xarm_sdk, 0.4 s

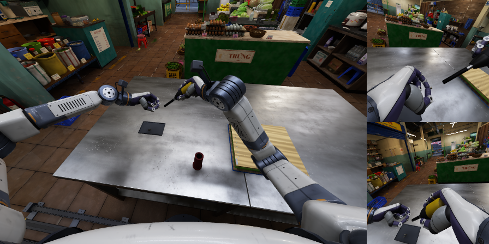R 550 10 305, 25 70 -67, 97 -22 13, 27, tips 14 24 124, 23 65 125, 5 67 125, -10 43 56, -22 42 51. L 589 125 188, -24 -72 -65, -95 31 0, 0, tips 18 -41 106, 19 -53 108, 7 -44 65, -10 -42 57, -21 -41 52. Base. Head 0 48. Camera 129 0 599, 67 0 -74, 0 -100 0
right.set_servo_cartesian([550.4, 10.2, 304.7, 168.9, -47.3, 85.3])
right.set_gripper_position(238)
right.move_thumb(14.5, 23.7, 124.1)
right.move_index(23.3, 64.8, 125.3)
right.move_middle(5.1, 66.5, 125.2)
right.move_ring(-10.1, 43.5, 55.8)
right.move_little(-21.7, 41.6, 51.0)
left.set_servo_cartesian([589.2, 125.2, 187.9, 179.7, -49.4, -107.8])
left.set_gripper_position(0)
left.move_thumb(18.0, -40.5, 105.9)
left.move_index(19.0, -53.1, 107.7)
left.move_middle(6.7, -44.4, 64.7)
left.move_ring(-9.7, -41.9, 57.2)
left.move_little(-21.4, -40.8, 52.0)
base.move(0.0, 0.0, 0.0)
head.move(0.0, 47.9)

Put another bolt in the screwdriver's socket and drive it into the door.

right.set_servo_cartesian([556.3, 27.8, 290.1, 169.2, -47.8, 84.8])
right.set_gripper_position(104)
right.move_thumb(17.4, 52.7, 114.1)
right.move_index(21.5, 52.7, 121.3)
right.move_middle(5.6, 52.6, 119.5)
right.move_ring(-10.2, 43.6, 55.6)
right.move_little(-20.9, 40.8, 51.8)
left.set_servo_cartesian([588.6, 121.6, 180.9, 180.1, -55.0, -110.0])
left.set_gripper_position(3)
left.move_thumb(18.2, -44.3, 103.9)
left.move_index(19.5, -50.3, 106.2)
left.move_middle(6.6, -43.9, 65.1)
left.move_ring(-10.5, -41.7, 57.3)
left.move_little(-21.0, -40.6, 52.3)
base.move(0.0, 0.2, 0.0)
